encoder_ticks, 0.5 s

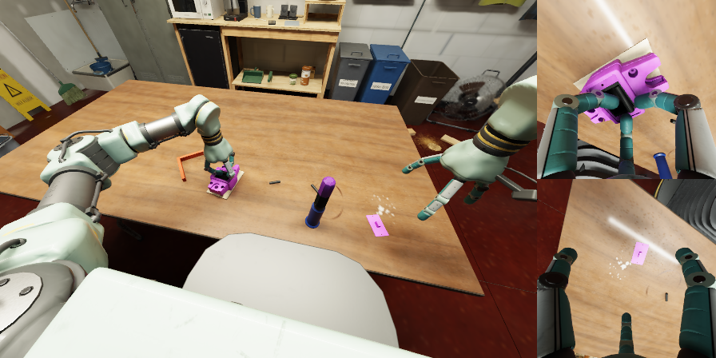R joints 108 62 -99 113 -117 114 104, 433 -326 190, -1 0 -100, 0 100 0, 142, tips 0 -82 147, 71 41 147, -71 41 147. L joints 70 50 -71 101 -134 112 4, 490 262 55, -2 -10 -99, 99 -16 0, 24, tips 0 20 133, 17 -10 133, -17 -10 133. Torso joints 287. Base. Camera 100 17 556, 61 14 -78, 22 -98 0
3273,2748,926,3334,715,3345,3228,142,0,-82,147,71,41,147,-71,41,147,2843,2612,1237,3201,523,3321,2092,24,0,20,133,17,-10,133,-17,-10,133,287,0,0,2048

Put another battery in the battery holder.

3273,2747,926,3335,713,3346,3228,142,0,-82,147,71,41,147,-71,41,147,2876,2581,1189,3195,468,3353,2106,35,0,26,133,22,-13,133,-22,-13,133,287,0,0,2048
